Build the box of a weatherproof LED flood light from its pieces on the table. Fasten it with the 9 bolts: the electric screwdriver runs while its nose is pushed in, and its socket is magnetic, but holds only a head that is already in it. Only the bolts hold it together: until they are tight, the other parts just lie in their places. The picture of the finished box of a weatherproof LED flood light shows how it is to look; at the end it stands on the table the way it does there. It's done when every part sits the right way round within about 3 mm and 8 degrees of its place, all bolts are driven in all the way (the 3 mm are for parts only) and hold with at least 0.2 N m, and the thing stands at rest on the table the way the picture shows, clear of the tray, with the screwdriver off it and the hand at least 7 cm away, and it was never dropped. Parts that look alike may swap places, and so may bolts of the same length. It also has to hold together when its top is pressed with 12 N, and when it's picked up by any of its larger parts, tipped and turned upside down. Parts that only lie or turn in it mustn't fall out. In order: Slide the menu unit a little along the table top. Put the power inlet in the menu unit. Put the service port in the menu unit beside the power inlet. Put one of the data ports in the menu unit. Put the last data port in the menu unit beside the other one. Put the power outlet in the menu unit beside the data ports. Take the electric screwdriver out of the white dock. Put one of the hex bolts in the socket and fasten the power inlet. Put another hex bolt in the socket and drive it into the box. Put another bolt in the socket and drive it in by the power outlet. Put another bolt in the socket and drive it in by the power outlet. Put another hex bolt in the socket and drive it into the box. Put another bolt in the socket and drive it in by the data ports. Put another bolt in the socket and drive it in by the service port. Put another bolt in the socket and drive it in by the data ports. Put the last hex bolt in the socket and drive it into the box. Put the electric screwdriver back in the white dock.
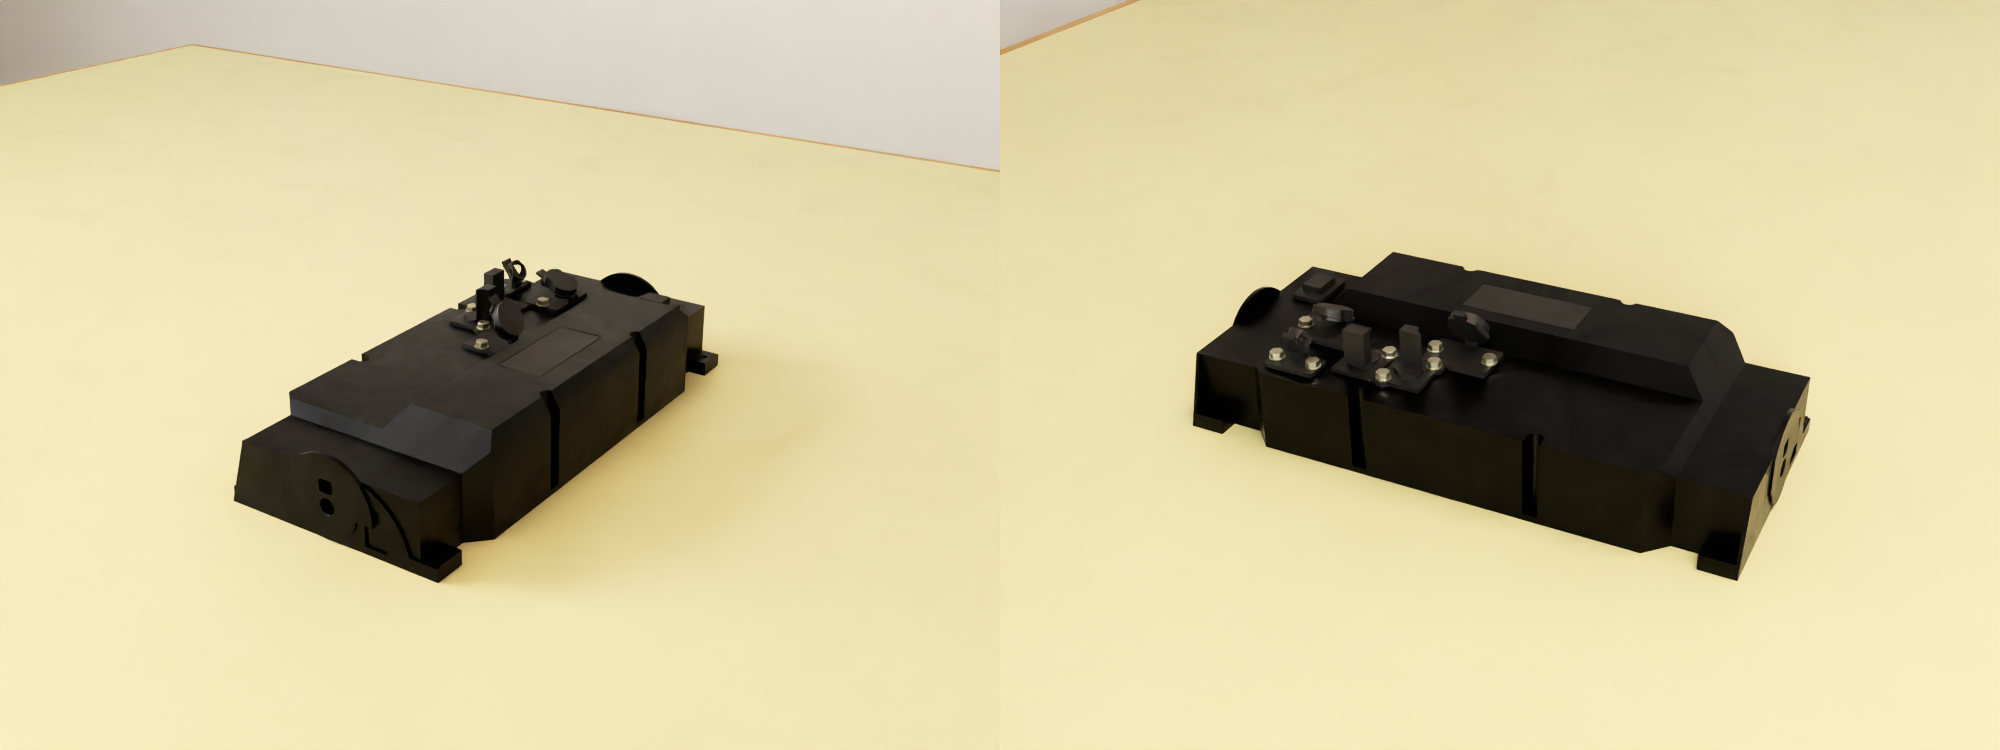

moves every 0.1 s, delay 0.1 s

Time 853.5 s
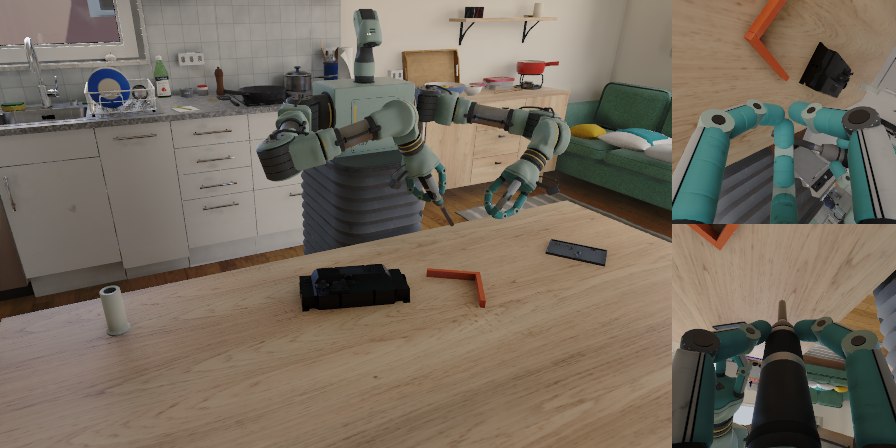C525 R562612537546586520482486597023t500480645i517509645m482509645e467581517 L600622530440573467482448417004t500513643i507496642m493496641e655586616

R502499503500500499500t499524487 L554514518497513483500t500497500i497502499m503502499
Rt499524487 L554514519498514483500i496502498m504502498
Rt499524487 L553515519498514483500t500499501i498501500m502501500
Rt499524487 L553516521499515484500t500498500i496502499m504502499
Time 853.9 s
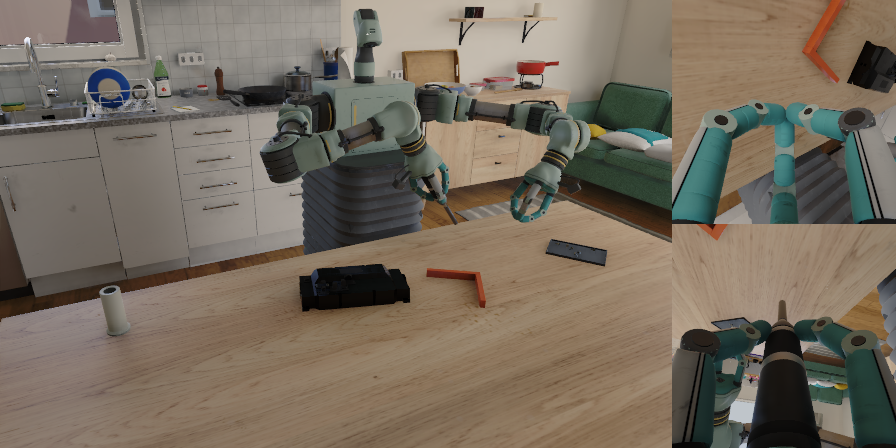C525 R564613538547586521482486597023t500480645i517509645m482509645e469582517 L619628536451583473459451423001t500511643i507497642m493497642e657582622

Rt499524487m523482484 L553517521499515484500t500497499i495502498m505502498
Rt499524487 L554517521500515484500t500496498i494503497m506503497
Rt499524487 L555515520500515484500t500498500i497501499m503501499
L555513520501516485500t500497499i494502498m505502498
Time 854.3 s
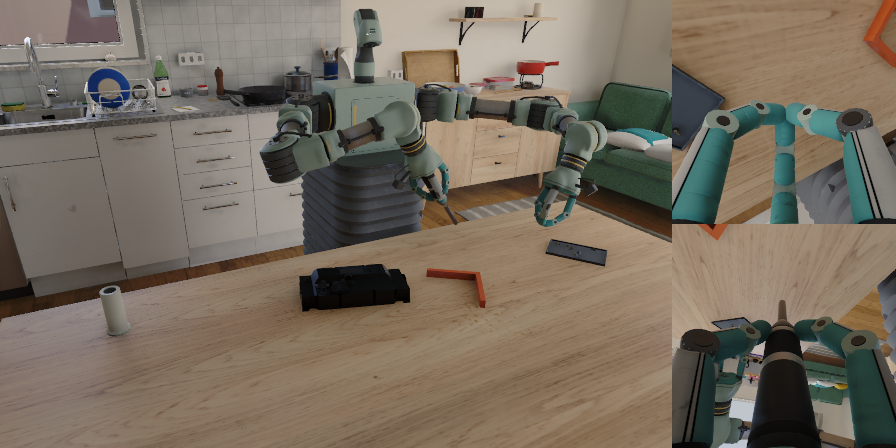C525 R564613538547586521482486597023t500479645i517508645m482509645e469582517 L638635543463591480438460433000t500510643i506498643m494497643e659580626

L554513521501516485500i494502497m506502497
L551513519502516486500t500496498i493503497m507503497
L545513517502514488500
L534510513502510491500t500496498
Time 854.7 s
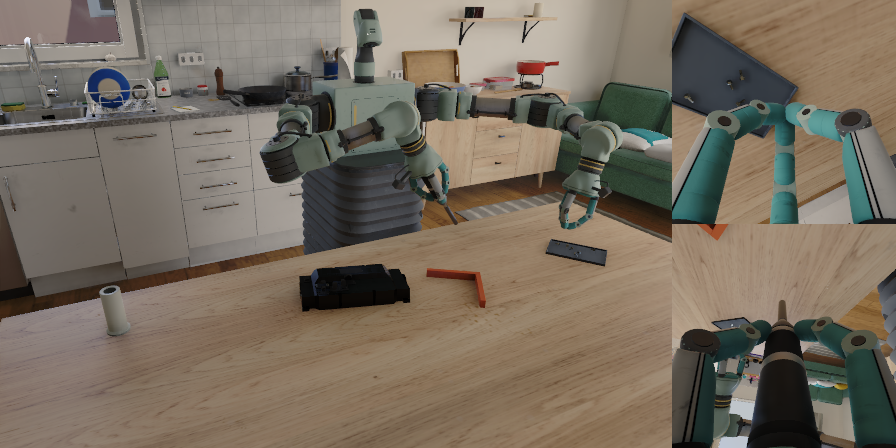C525 R564613538547586521482486597023t500479645i517508645m482509645e469582517 L658640550476596487421472446000t500509644i506498643m494497643e660577628

L522506509501507493500i493503496
R498498501i476484483 L510502505t500495498m507503496
hold
Rt499524487
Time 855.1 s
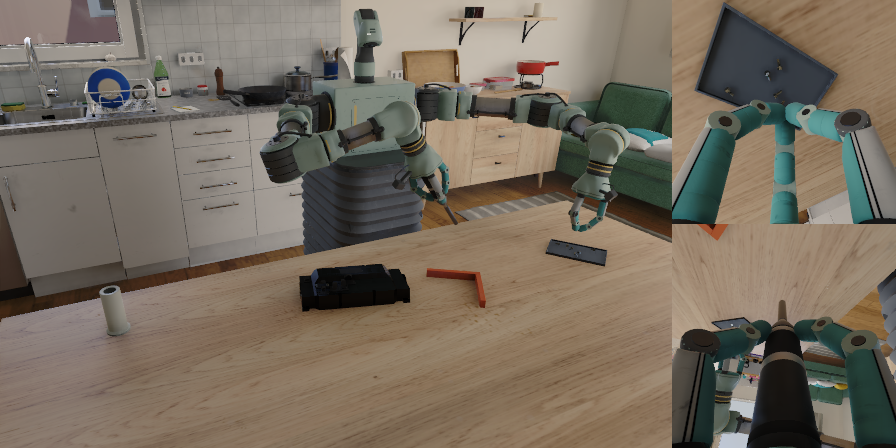C525 R564613538547586521482486597023t500479645i517509645m482509645e469582517 L666643553482598490415479452000t500509644i506498644m494498643e660577628

Rt499524487 Li492503496
Rt499524487 Lm508503496
Rt499524487
Rt499524487
Rt499524487 Lt500495498
Rt499524487
Rt499524487 Lm508504496
Rt499524487
Rt499524487 Li492504496
Rt499524487 Lt500495497
Rt499524487 Lt500494497i491504495
Rt499524487
Rt499524487 Lm509504495
Rt499524487
Rt499524487
Rt499524487 L499498501
Rt499524487
Rt499524487
Rt499524487
Rt499524487
Rt499524487
Rt499524487
Rt499524487
Rt499524487
Rt499524487
Rt499524487
Rt499524487
Rt499524487
Rt499524487
Rt499524487
Rt499524487
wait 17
L498499501500500499500t500493497i490505494m510505494
L498502501502500497500t500489494i485508490m515508490
L497507502504500493500t500488493i484508489m516508489
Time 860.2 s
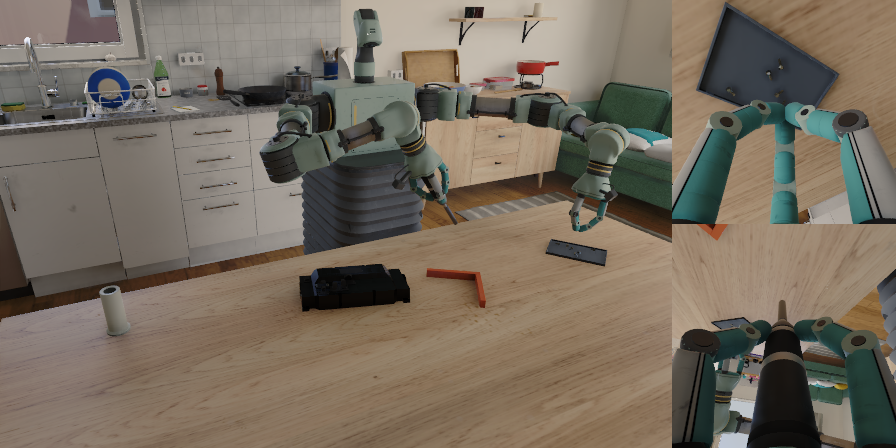C525 R563613538547586521482486597023t500479645i517509645m482509645e469582517 L666643553482598490415479452000t500509644i506498644m494498644e660577628

L496512502506500489500
L496515502507500486500i484508489m516508489
L496513502506500488500
L496509502504500492500
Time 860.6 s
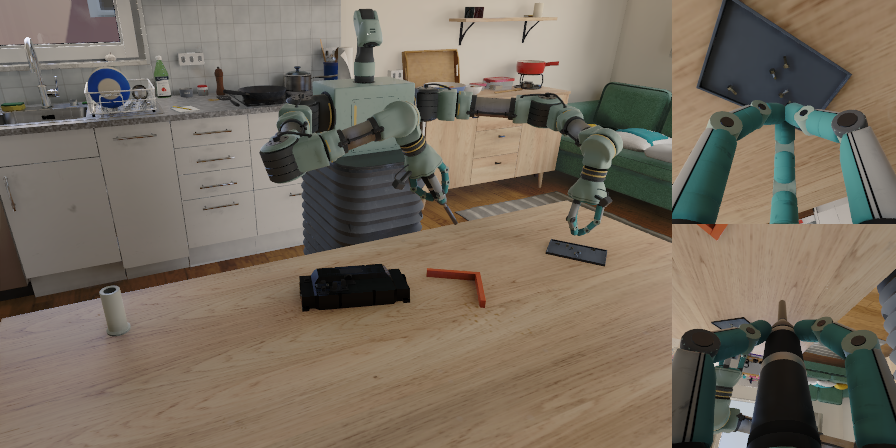C525 R563613538547586521482486597023t500479645i517509645m482509645e469582517 L665647554492600496413491451000t500508644i506498644m495498644e659577626

L497503501502500496500
hold
L499499501
L498500501
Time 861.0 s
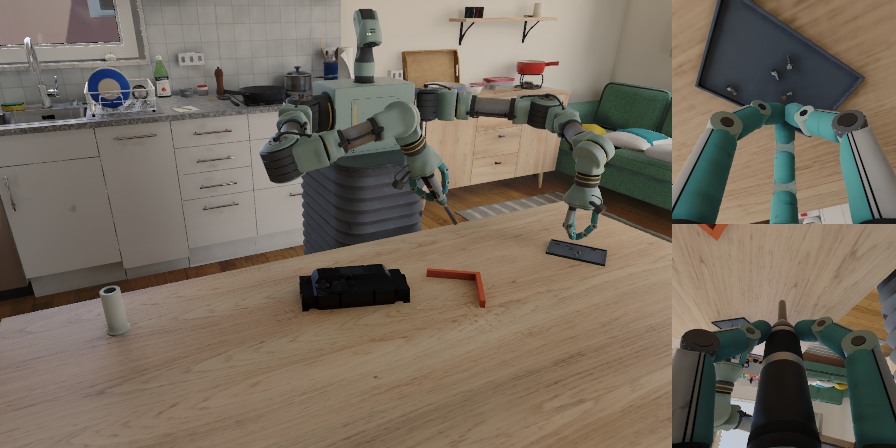C525 R563613538547586521482486597023t500479645i517509645m482509645e469582517 L665649554500600500413500451000t500508644i506498644m495498644e658577624

L498503501
L498505501
L499507501
L499508501
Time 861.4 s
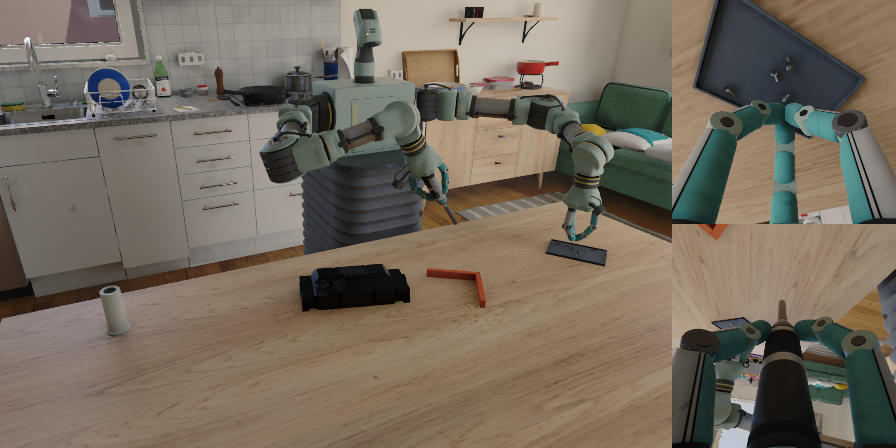C525 R563613538547586521482486597023t500479645i517509645m482509645e469582517 L665651554500600500413500451000t500508644i506498644m495498644e658578624

L499508501
L499509501
L499509501
L500508500
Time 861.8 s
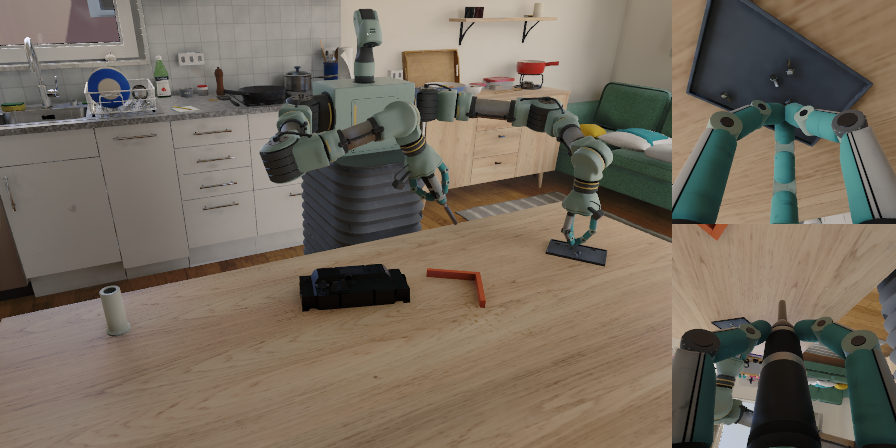C525 R563613538547586521482486597023t500479645i517509645m482509645e469582517 L665654554500600500413500451000t500508644i506498644m495498644e658579623

L502505500
L505502500
L507500500
L508500500t500495498i489504494m511504494
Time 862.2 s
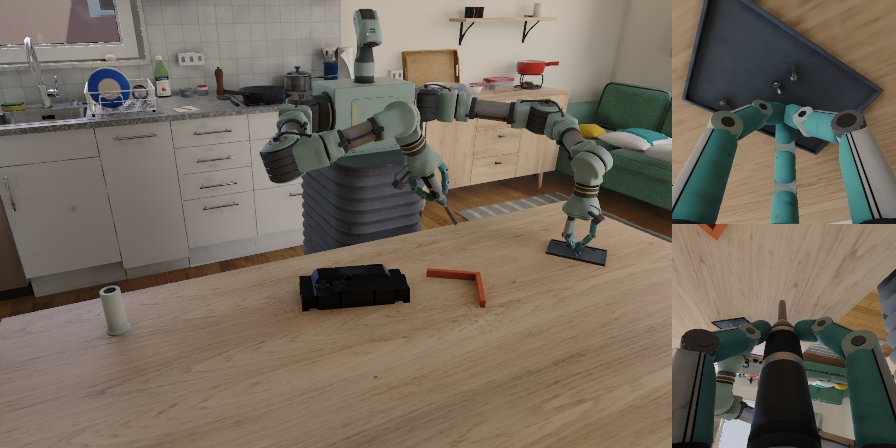C525 R563613538547586521482486597023t500479645i517509645m482509645e469582517 L666657554500600500413500451000t500506643i505499644m495499644e658581623

L507500500t500499500i494501497m506501497
L507498500t500501501i497500499m503500499
L506495500
Rt499524486 L506489500t500499500i497501499m503501499
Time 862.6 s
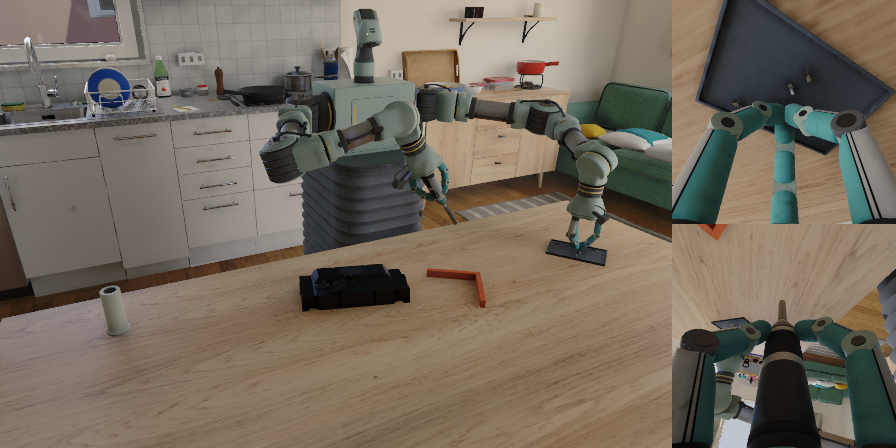C525 R563613538547586521482486597023t500479645i517509645m482509645e469582517 L669657554500600500413499451000t500507644i505498644m495498644e658581622

R499498501t499524486 L503480500t500498499i495502498m505502498
L501473500t500497499i494503497m506503497
R498498501 L498501501t500496498i493503496m507503496
Lt500495497i492504495m508504495
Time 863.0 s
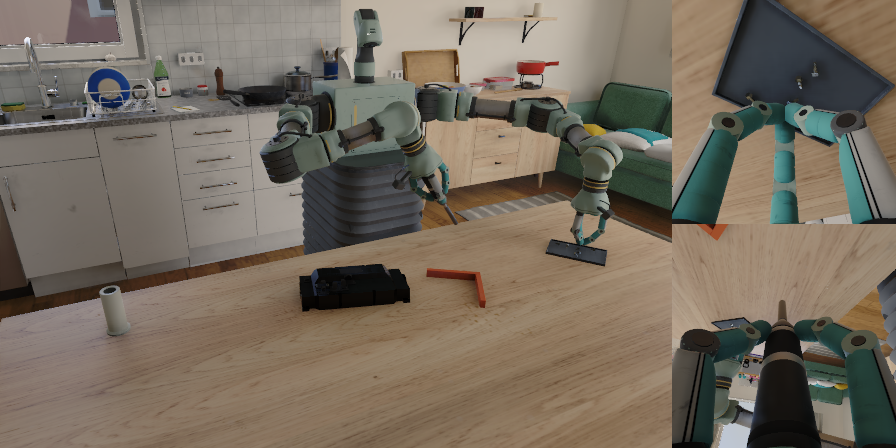C525 R564613538547586521482486597023t500479645i517509645m482509645e469582517 L671652553500600500413500451000t500508645i505498645m495498644e658578622

Lt500494497i491504494m509504494
Lt500493497i490505494m510505494
Lt500493496i489505493m511505493
Lt500492496i488506493m512506493
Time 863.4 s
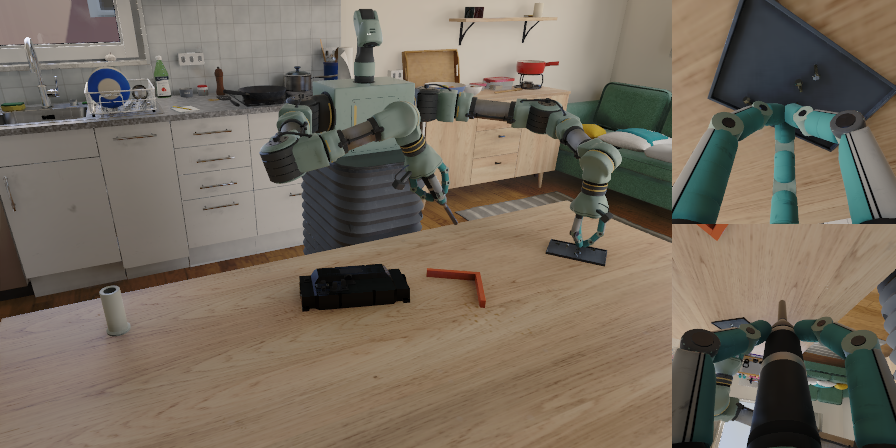C525 R564613538547586521482486597023t500479645i517509645m482509645e469582517 L670655553500600500413500451000t500507644i505498644m496498644e658580622

Lt500491495i487507491m513507491
Lt500491495i486507491m514507491
L499496501t500490495i485508490m515508490
L500488500t500489494i484508489m516508489
L501478500i484509488
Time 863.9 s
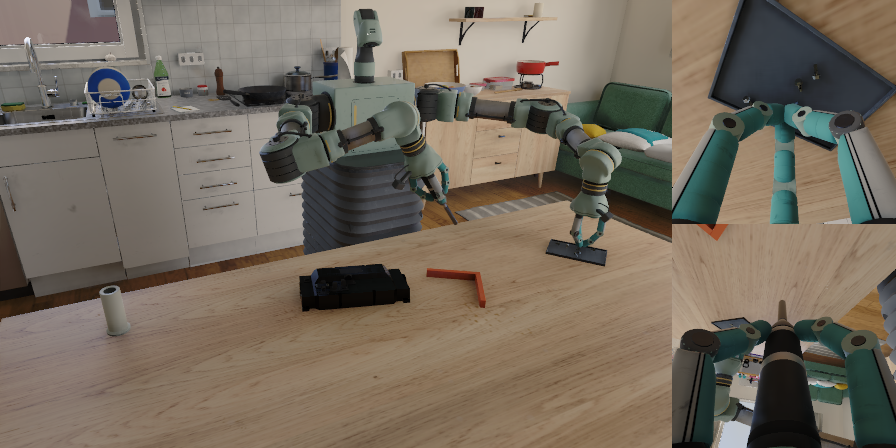C525 R563613538547586521482486597023t500479645i517509645m482509645e468582517 L670655554500600500413500451000t500506644i504498644m496498644e658580622

L500471500t500488493m516509488
L499471501
L498476501
L498483501
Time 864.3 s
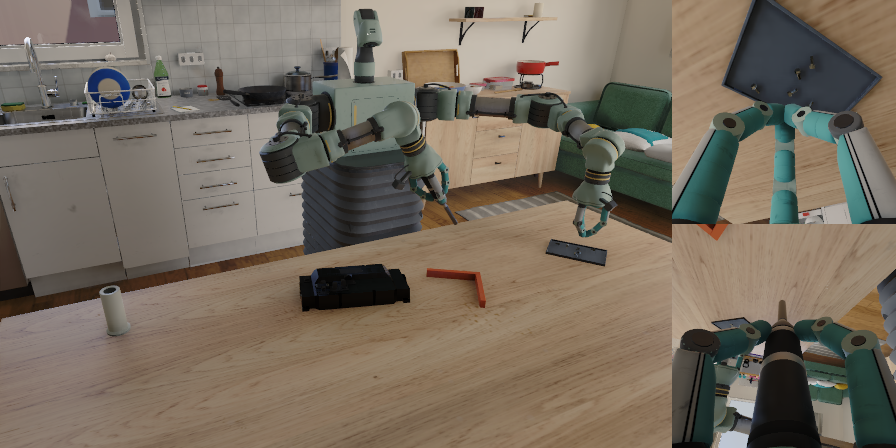C525 R563613538547586521482486597023t500479645i517509645m482509645e468582517 L671646553500600500413500451000t500506644i504498644m496499644e658576623

hold
hold
L499498501
hold
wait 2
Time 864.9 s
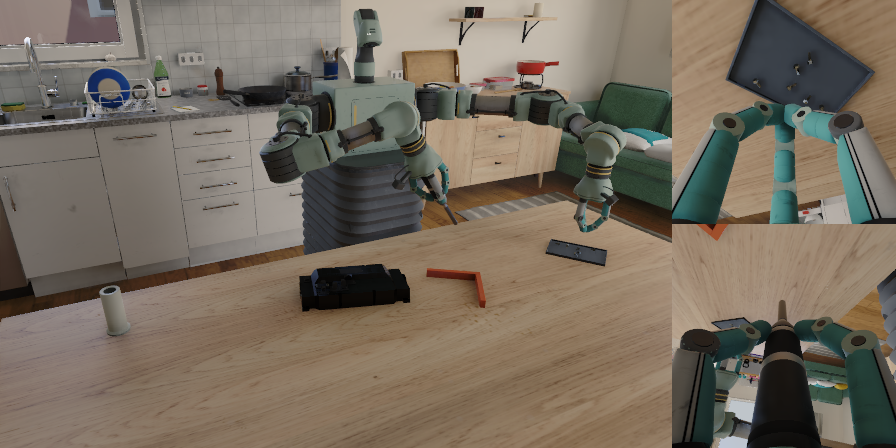C525 R563613538547586521482486597023t500479645i517509645m482509645e468582517 L671643553500600500413500451000t500506644i504498644m496499644e658574623

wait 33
Ri476485483
hold
Rt499524486
Rt499524486
Rt499524486
Rt499524486
Rt499524486 L498497501t500492496i487507492m513506492
Rt499524486 L498493501t500490494i485508490m515507490
Rt499524486 L497489502499498500500t500489494i484508489m516508489
Rt499524486 L494488505497494503500t500488493i483509488
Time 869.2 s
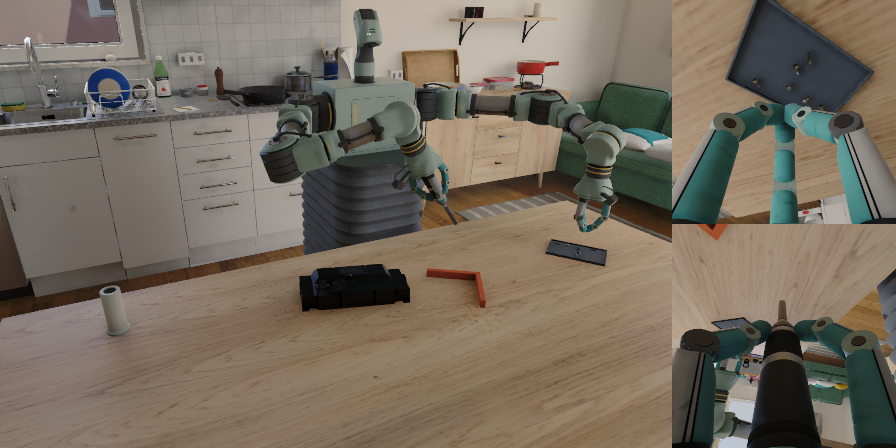C525 R563613538547586521482486597023t500480645i517509645m482509645e468582517 L671643553500600500413500451000t500506645i504498645m496498644e658574623

Rt499524486 L490490508495488506500m517509488
Rt499524486 L486496511492482509500
Rt499524486 L483503512491479511500
Rt499524486 L484506511492481510500
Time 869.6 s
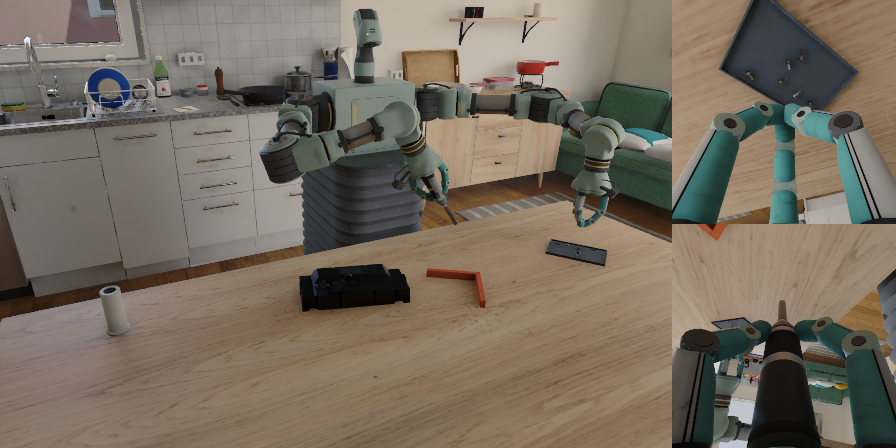C525 R563613538547586521482486597023t500480645i517509645m482509645e468582517 L668640555495600494419492441000t500506645i504498645m496499644e660574628

Rt499524486 L488505508494486508500
Rt499524486 L493502504497492505500
Rt499524486
Rt499524486
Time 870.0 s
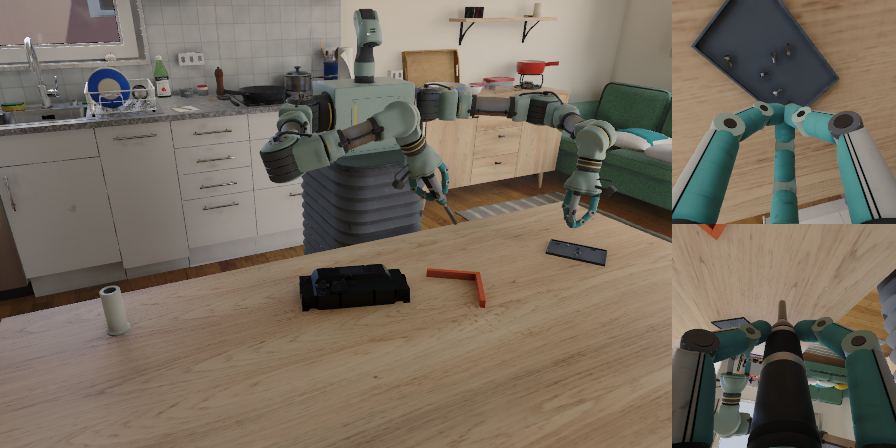C525 R563613538547586521482486597023t500480645i517509645m482509645e468582517 L664642558487598485433480428000t500506645i504498645m496499644e662578637

Rt499524486
Rt499524486
Rt499524486
Rt499524486i476484483
Rt499524486
Rt499524486
Rt499524487
Rt499524487
Rt499524486
Rt499524486
Rt499524486
Rt499524486
Rt499524487
Rt499524487
Rt499524486
Rt499524486
Rt499524486
Rt499524487
Rt499524487
Rt499524486
Rt499524486
Rt499524486
Rt499524487
Rt499524487
Rt499524486
Rt499524486
Rt499524486
Rt499524487i477484484
Rt499524487
Rt499524487
Rt499524486
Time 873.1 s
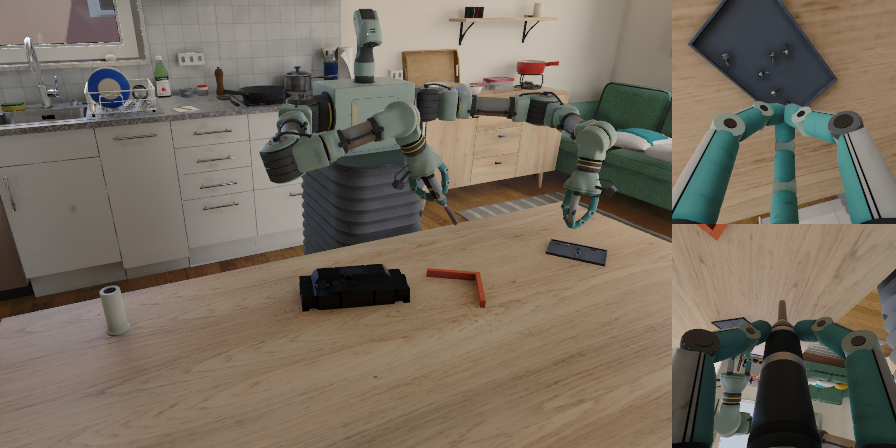C525 R563613538547586521482486597023t500480645i517509645m482509645e468582517 L664643558486598485434479428000t500506645i504498645m496499644e662578637

Rt499524486
Rt499524487
Rt499524487
Rt499524487
Rt499524486
Rt499524486
Rt499524487
Rt499524487
Rt499524487
Rt499524486
Rt499524486
Rt499524487
Rt499524487
Rt499524487
Rt499524486
Rt499524486 L498501501t500490494i485508490m515508490
Rt499524487 L498505500t500496497i493503495m507503495
Rt499524487 L497513499t500502501i502498501m498498501
Rt499524487 L496521498t500505502i505496502m495496502
Rt499524487 L495527497t500504502
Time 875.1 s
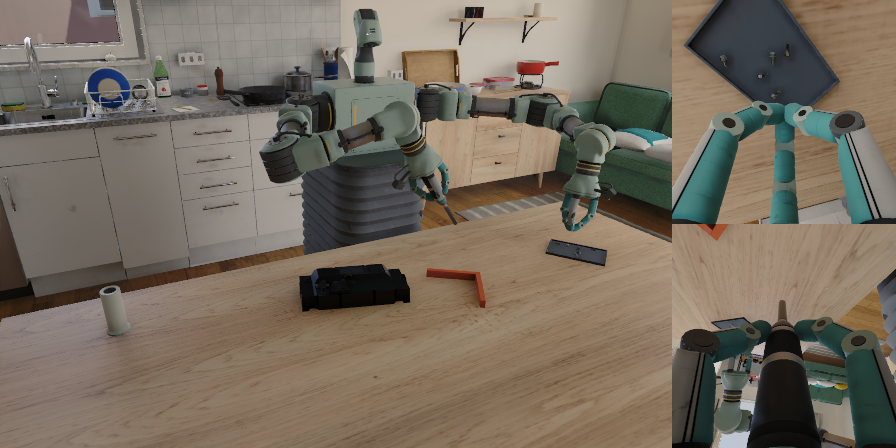C525 R563613538547586521482486597023t500480645i517509645m482509645e468582517 L663646558486598485434479428000t500508645i506497645m495497645e662579637

Rt499524486 L494527497
Rt499524486 L495522498
Rt499524487 L496516499
Rt499524487 L497510499
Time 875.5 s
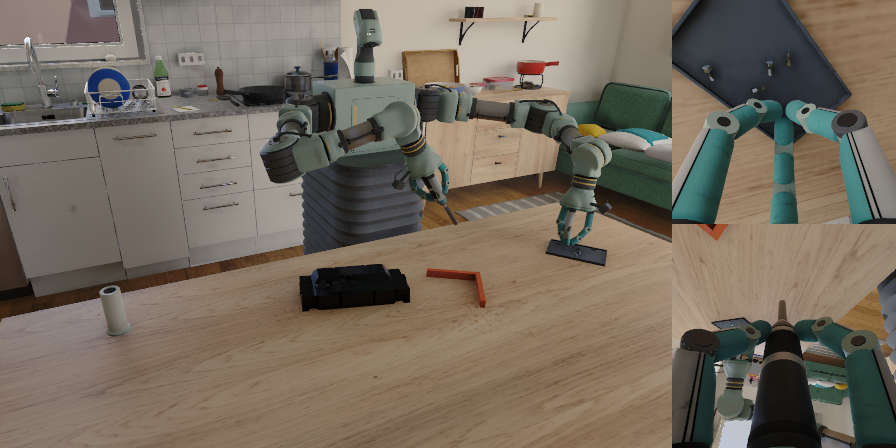C525 R563613538547586521482486597023t500480645i517509645m482509645e468582517 L662655556486598485434479428005t500511647i509495647m491495646e661583635

Rt499524487 L498506499
Rt499524487
Rt499524486
Rt499524486 Li502500501m499499501
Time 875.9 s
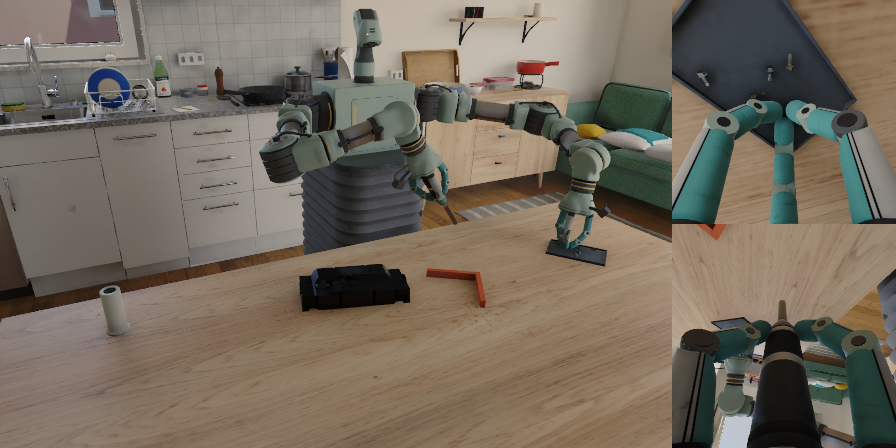C525 R563613538547586521482486597023t500480645i517509645m482509645e468582517 L662657556486598485434479428005t500511647i508495646m491495646e661585634

Rt499524487
Rt499524487
Rt499524487
Rt499524487 Li503499501
Rt499524486 Lm498498501
Rt499524486
Rt499524487 L498501500
Rt499524487 Li503499502
Rt499524487 Lm498498502
Rt499524487 Li504499502
Rt499524487 L499501501
Rt499524487 L500501502m497498502
Rt499524486 L501502503
Rt499524486 L501502503
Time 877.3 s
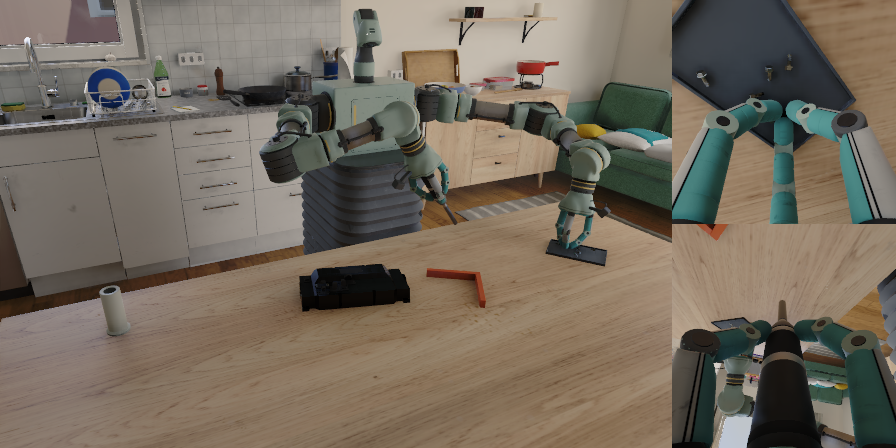C525 R563613538547586521482486597023t500480645i517509645m482509645e469582517 L662657556486598485434479428005t500511647i509495646m491495646e661585634

Rt499524487 L501502504m497498502
Rt499524487 Li503498502m497497502
Rt499524487 L501501503t500495500i497501501m503501501
Rt499524487 L501501503i496500501m504501501
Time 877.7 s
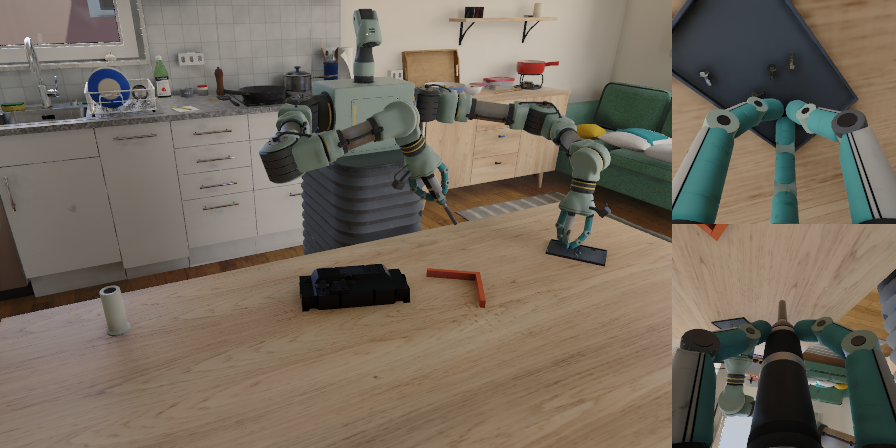C525 R563613538547586521482486597023t500480645i517509645m482509645e468582517 L662657556486598484434479428005t500511647i510497646m491496646e661585634

Rt499524487 Lt500495500i495500500m505501500
Rt499524487 Lt500498499i497499499m503499499
Rt499524487 Lt500492497i492503496m508503496
Rt499524487 Lt500487493i485507491m515507491
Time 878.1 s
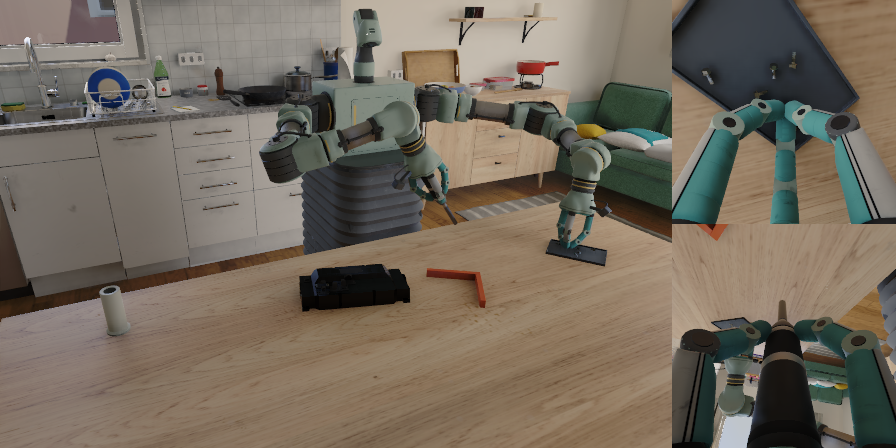C525 R563613538547586521482486597023t500480645i517509645m482509645e469582517 L663657557486598484434479428000t500509648i508497647m493498647e661585635

Rt499524487 Lt500482489i479511485m521511485
Rt499524487 Lt500482489i480511485m521511485
Rt499524487 L499500502i481511486
Rt499524487 L499499502
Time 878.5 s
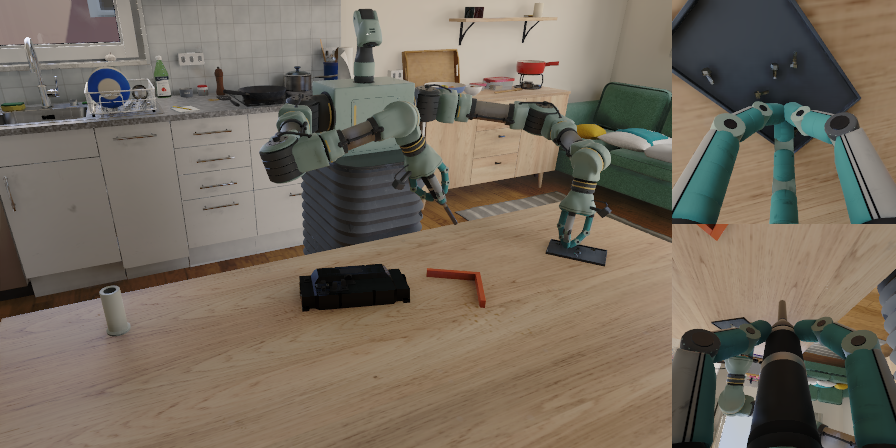C525 R563613538547586521482486597023t500480645i517509645m482509645e469582517 L663657557486598484434479428000t500507647i505497646m495497646e661585635

Rt499524487 L499496502m519511486
Rt499524487 L499494502
Rt499524487 L498487501500499500500
Rt499524487 L498477500500498500500
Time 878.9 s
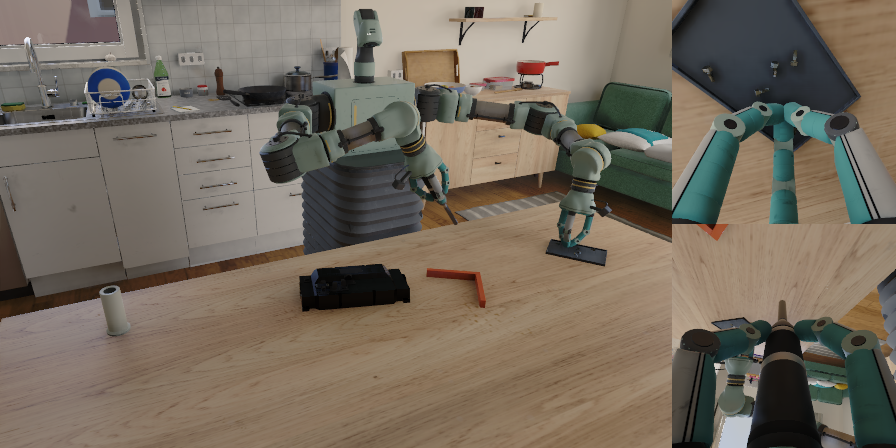C525 R564613538547586521482486597023t500480645i517509645m482509645e469582517 L663656557486598485434479428000t500507647i504497646m496497646e661584635

Rt499524487 L493471500501493502500
Rt499524487 L485470500502486504500
Rt499524487 L475477500503476508500
Rt499524487 L465485499505466511500
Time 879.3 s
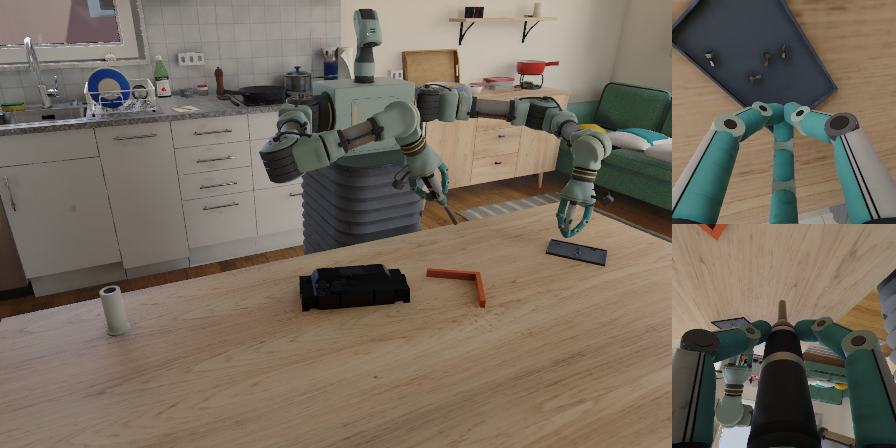C525 R563613538547586521482486597023t500480645i517509645m482509645e468582517 L660648557485598484442478421000t500507647i504497646m496497646e661581636

Rt499524487 L459493499507459514500
Rt499524487 L455496498508456515500
Rt499524487 L455497498509455515500
Rt499524487 L456497499510455516500
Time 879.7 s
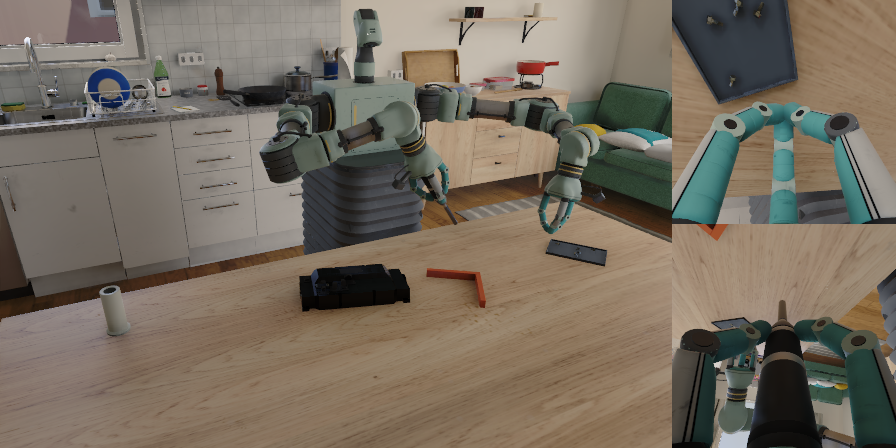C525 R563613538547586521482486597023t500480645i517509645m482509645e468582517 L646645556477596483488480403000t500507647i504497646m496497646e662582637

Rt499524487 L457497499511455516500
Rt499524487 L457497499512456517500
Rt499524487 L456496498513456517500
Rt499524487 L455495498514457517500
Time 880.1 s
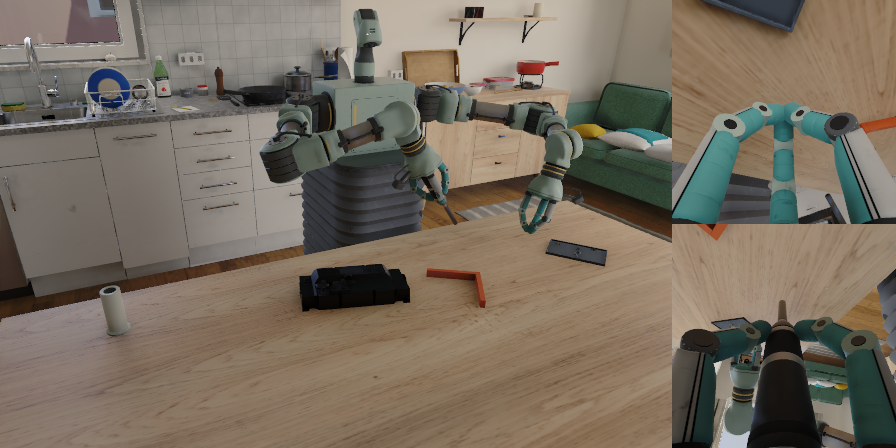C525 R563613538547586521482486597023t500480645i517509645m482509645e469582517 L632645555469593481542496409000t500507647i504497646m496497646e661586637

Rt499524487 L455495498516457517500e497509490
Rt499524487 L457496499517457517500
Rt499524487 L457497499518458518500
Rt499524487 L456497499518458518500
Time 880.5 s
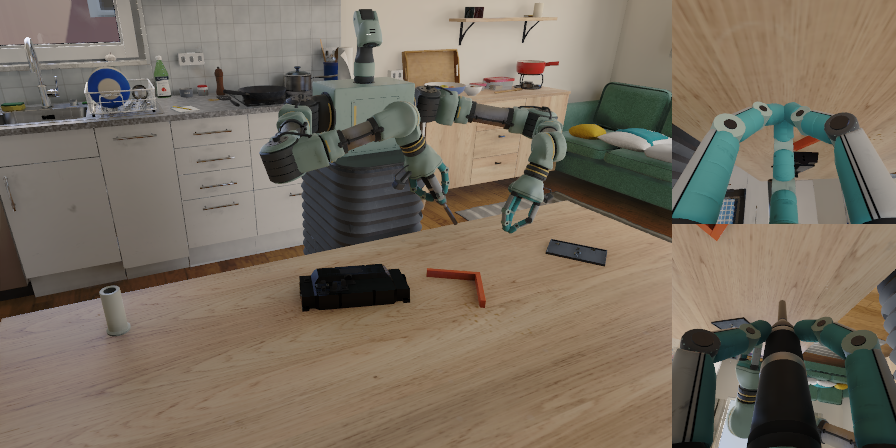C525 R563613538547586521482486597023t500480645i517509645m482509645e469582517 L617644555460590480579522443000t500507647i504497646m496497646e660589635

Rt499524487 L456496498519459518500
Rt499524487 L456497498520459517500
Rt499524487 L457496498520461517500
Rt499524487 L458496498519464516500
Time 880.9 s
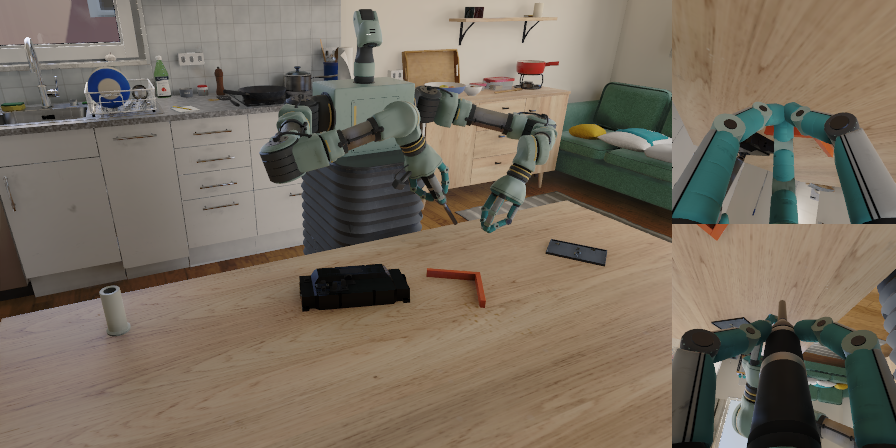C525 R563613538547586521482486597023t500480645i517509645m482509645e469582517 L602643554452585478588547493000t500507647i504497646m496497646e659594631

Rt499524487 L461496496516471514500
Rt499524487 L466497495512479510500
Rt499524487 L473497494507488506500
Rt499524487 L481497495
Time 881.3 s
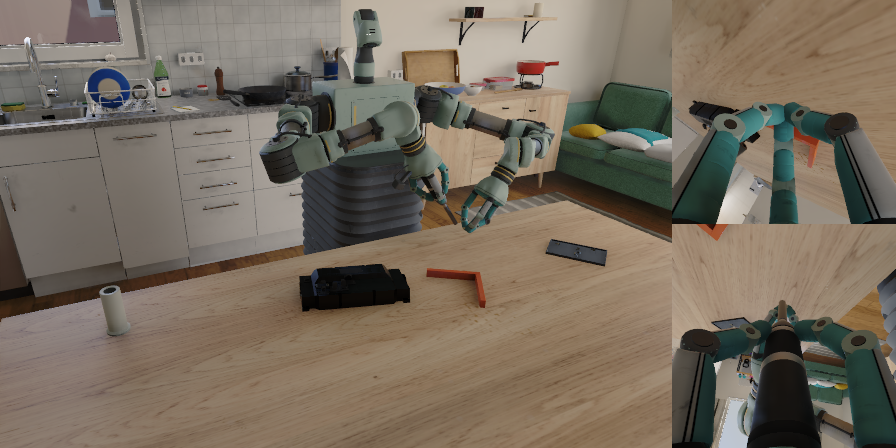C525 R563613538547586521482486597023t500480645i517509645m482509645e469582517 L589642552447582477576558530000t500507647i504497646m496497646e656599627

Rt499524487 L488498496
Rt499524487
Rt499524487
Rt499524487
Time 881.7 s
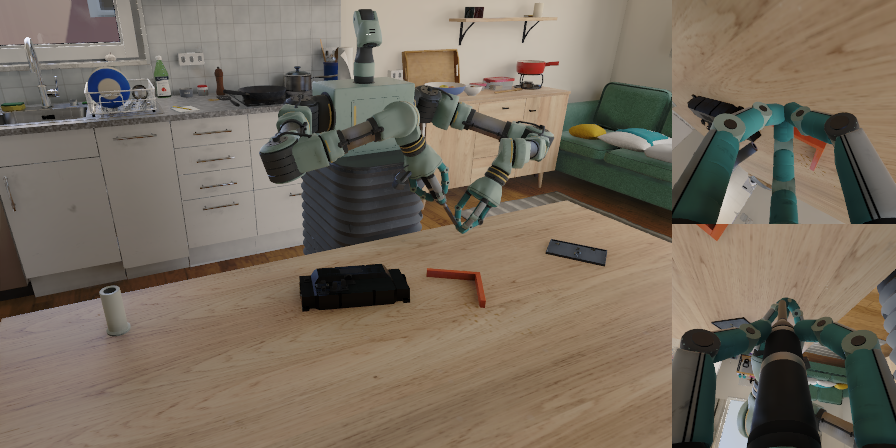C525 R563613538547586521482486597023t500480645i517509645m482509645e469582517 L585642551446581477574558533000t500507647i504497646m496497646e655601623

Rt499524487
Rt499524487
Rt499524487
Rt499524487
Rt499524487
Rt499524487
Rt499524487
Rt499524487
Rt499524487
Rt499524487
Rt499524487
Rt499524487
Rt499524487
Rt499524487
Rt499524487
Rt499524487
Rt499524487
Rt499524487
Rt499524487
Rt499524487
Rt499524487
Rt499524487
Rt499524487
Rt499524487
Rt499524487
Rt499524487
Rt499524487
Rt499524487
Rt499524487
Rt499524487
Rt499524487
Rt499524487
Rt499524487
Rt499524487
Rt499524487
Rt499524487
Rt499524487
Rt499524487
Rt499524487
Rt499524487
R500499503499499500500t499524487
R501500505499498499500t499524487
R503502509497496499500t499524487
R504503512497495498500t499524487
R505504513496495498500t499524487
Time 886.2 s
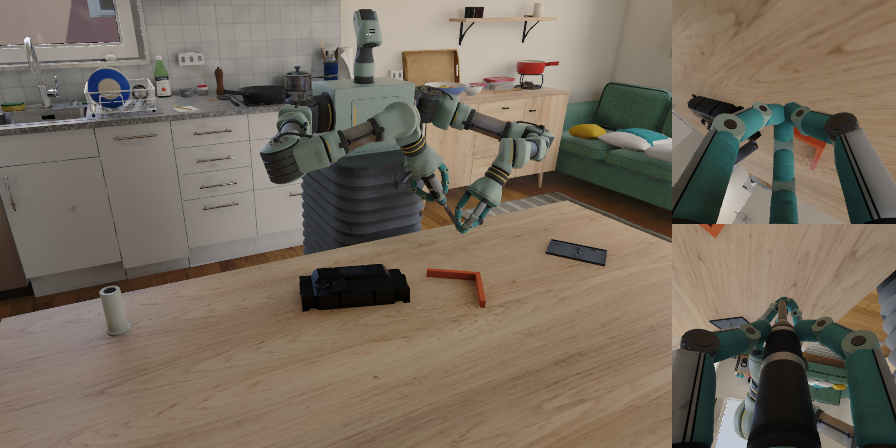C525 R564613539548586521480488597023t500480645i517509645m482509645e469582517 L585642551447581477574558533000t500507647i504497646m496497646e655601623

R504504513497495498500t499524487
R503503510497496499500t499524487
R502502507t499524487
Rt499524487
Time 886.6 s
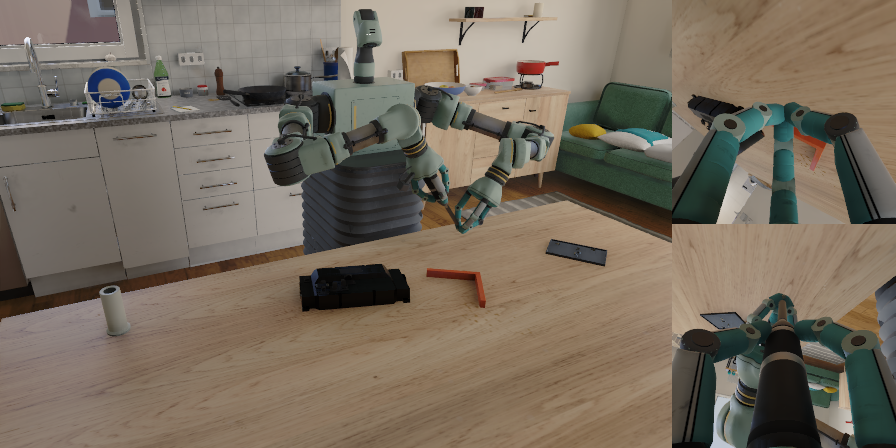C525 R566615542548585520475492596023t500480645i517509645m482509645e471584517 L585642551447581477574558533000t500507647i504497646m496497646e655601623

Rt499524487
Rt499524486
Rt499524486
Rt499524487
Rt499524487
Rt499524487
Rt499524487
Rt499524486
Rt499524486
Rt499524487
Rt499524487
Rt499524487
Rt499524487
R498499500t499524486
R497499499t499524486
R496501498t499524487
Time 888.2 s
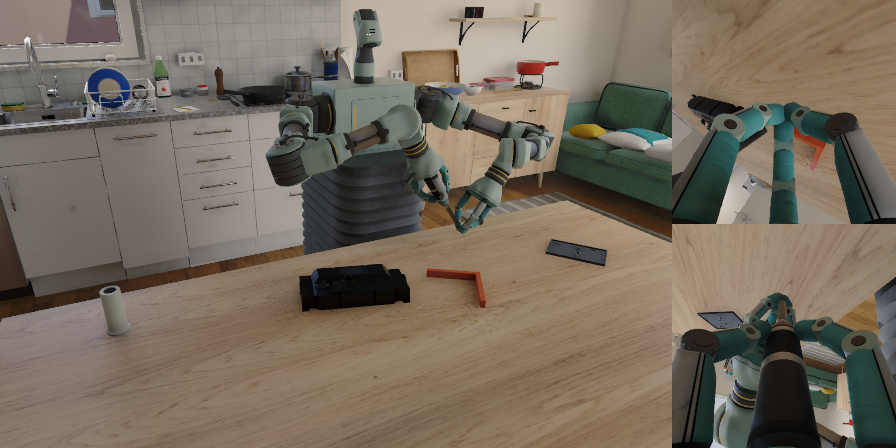C525 R566616544548586520473493596023t500480645i517509645m482509645e472584517 L585642551446581477574558533000t500507647i504497646m496497646e655601623

R496501498t499524487
R497502499t499524487
R498501500t499524486
R499501500t499524486
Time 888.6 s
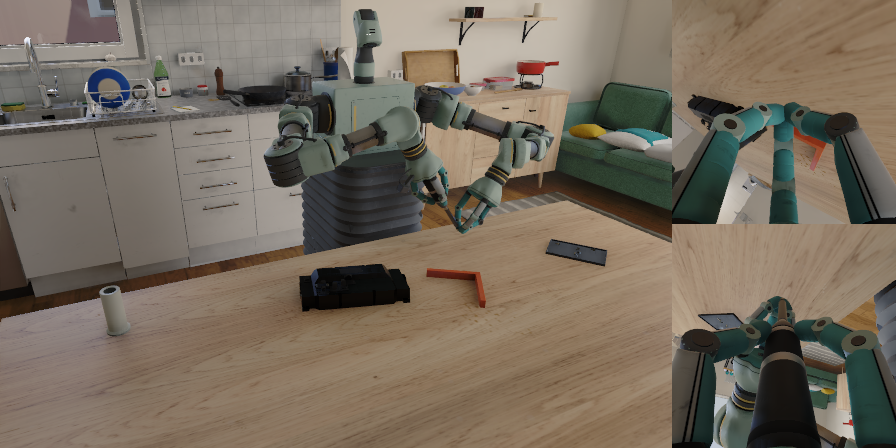C525 R565617543548586520473493596023t500480645i517509645m482509645e471584518 L585642551447581477574558533000t500507647i504497646m496497646e655601623

Rt499524486
Rt499524487
R499498501t499524487
Rt499524487
Rt499524486
Rt499524486
Rt499524486
R500500501t499524487
R501501501t499524487
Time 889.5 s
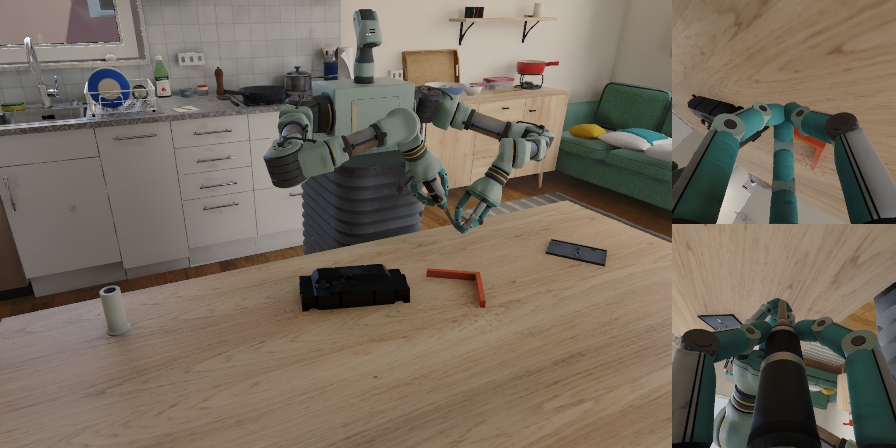C525 R565617543548586520473493596023t500480645i517509645m482509645e471585518 L585642551447581477574558533000t500507647i504497646m496497646e655601623

R501502501t499524487
R500500501t499524486
Rt499524486
R499498500t499524486
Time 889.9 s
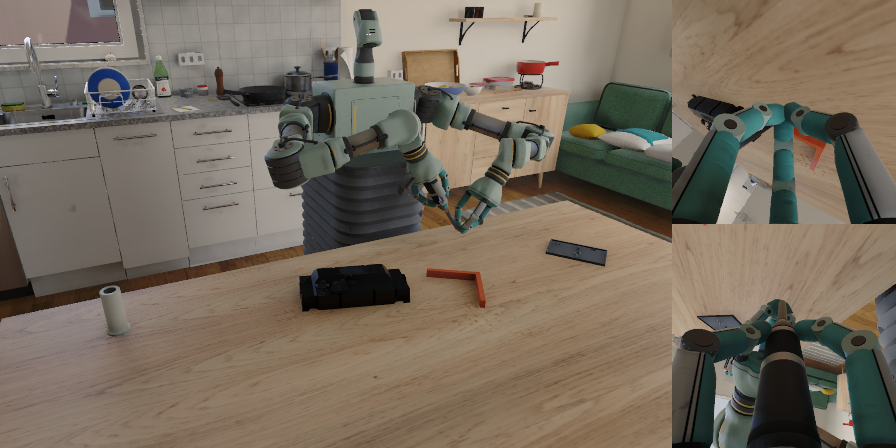C525 R566618543548586520473493596023t500480645i517509645m482509645e471585518 L585642551447581477574558533000t500507647i504497646m496497646e655601623

Rt499524487
R500498500t499524487
R500498501t499524486
R500497502t499524486
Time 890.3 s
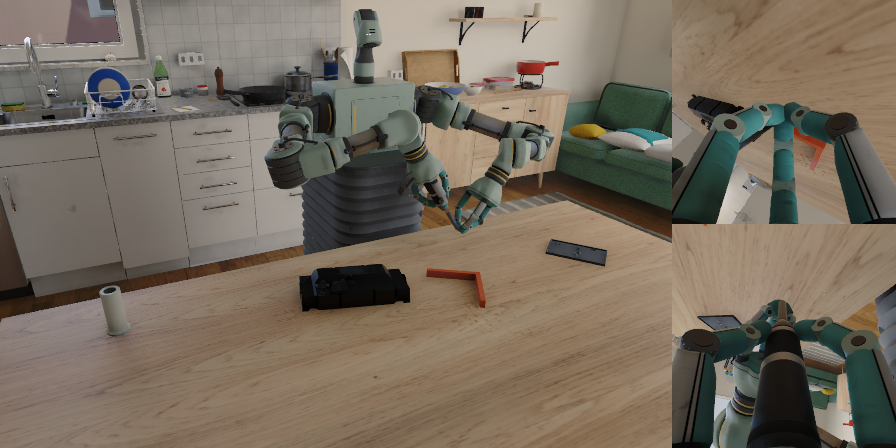C525 R566618542548586520473493596023t500480645i517509645m482509645e471585518 L585642551447581477574558533000t500507647i504497646m496497646e655601623

R499498503t499524486
R498498503t499524487
R497499502t499524487
R497499500t499524487
